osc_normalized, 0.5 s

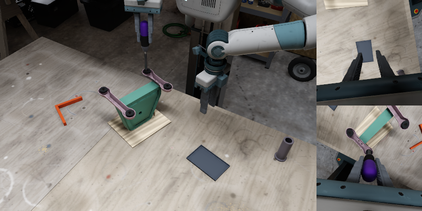R 443 -80 373, 0 1 -100, 36 -93 -1, 33. L 532 247 247, -1 0 -100, -98 22 1, 40. Base. Camera 1258 484 976, -61 -37 -70, -53 85 0

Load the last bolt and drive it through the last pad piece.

[-0.059, -0.023, -0.031, -0.011, -0.004, 0.001, 0.64, 0.000, 0.000, 0.000, 0.000, 0.000, 0.000, 0.37, 0.000, 0.000, 0.000]
